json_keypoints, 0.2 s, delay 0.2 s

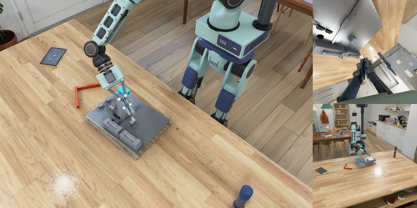R 611 7 921, 8 79 -61, -89 33 32, 0. Base. Camera 1017 589 1765, -45 -48 -75, -72 69 0
{"arm": {"points": [602.0, -87.9, 993.6, 620.4, 3.6, 917.5, 602.2, 10.5, 924.1]}, "base": [0.0, 0.0, 0.000]}

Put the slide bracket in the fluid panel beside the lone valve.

{"arm": {"points": [632.0, -108.5, 983.5, 637.4, -24.3, 897.6, 617.5, -24.2, 898.8]}, "base": [0.0, -0.2, 0.000]}
